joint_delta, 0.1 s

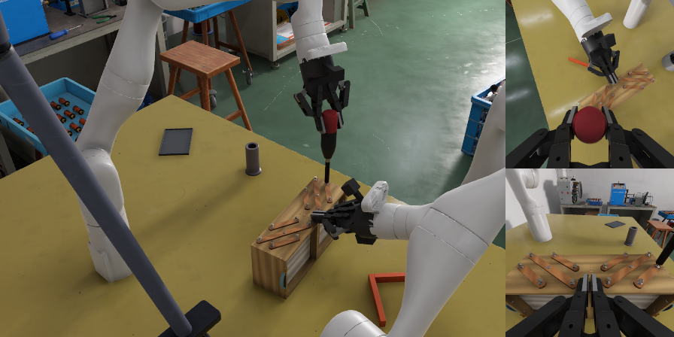R joints -10 50 -17 121 -76 58 -13, 389 -32 144, -13 92 -37, 99 14 0, 4. L joints 20 31 7 71 -33 85 -74, 504 44 312, -20 -46 -87, -91 41 -1, 35. Camera -348 -544 945, 57 56 -60, 68 -73 -4

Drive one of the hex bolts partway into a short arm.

R502504502501499494505503 L500501500503499495502485
